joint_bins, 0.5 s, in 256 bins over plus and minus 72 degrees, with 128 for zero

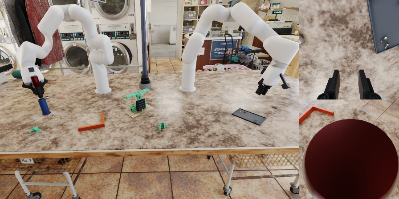R joints -19 9 -47 130 55 74 41, 369 -613 152, 56 48 -67, 66 -75 1, 29. L joints -72 21 24 109 -4 65 -28, 376 691 115, -9 -23 -97, 34 -92 19, 31. Camera 1271 55 525, -89 -2 -45, 0 100 -3

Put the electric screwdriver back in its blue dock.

128 128 128 128 128 128 128 0 133 146 118 104 114 125 156 89
